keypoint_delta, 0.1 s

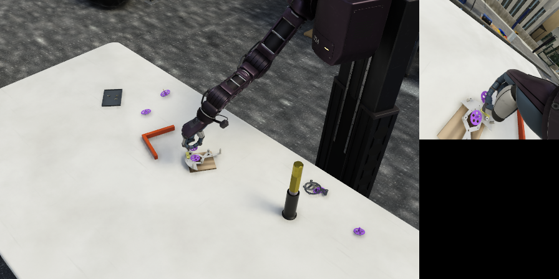R -51 1062 1151, 3 100 0, -95 2 -31, 0, tips 14 33 90, 16 45 92, 6 38 52, -8 36 47, -18 35 43. Base. Camera 1164, 0 66 75, 100 -1 0

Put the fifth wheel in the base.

R501500499499500501499500501t501505498i501496498m500500500r500500500l500500500 B501498481
